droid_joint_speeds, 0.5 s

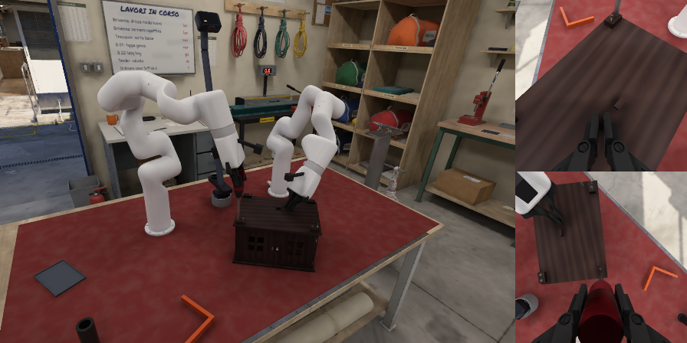R joints 21 -30 3 130 9 63 -23, 405 -139 355, 23 23 -95, 70 -71 0, 36. L joints 96 -31 -71 141 8 34 -72, 437 78 204, 1 -60 -80, -100 0 -1, 7. Camera 1110 -556 762, -74 52 -42, 55 83 5

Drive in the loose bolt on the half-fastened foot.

[0.00, 0.06, 0.02, -0.11, 0.00, 0.04, 0.03, 0.70, 0.00, 0.00, 0.00, 0.00, 0.00, 0.00, 0.00, 0.90]
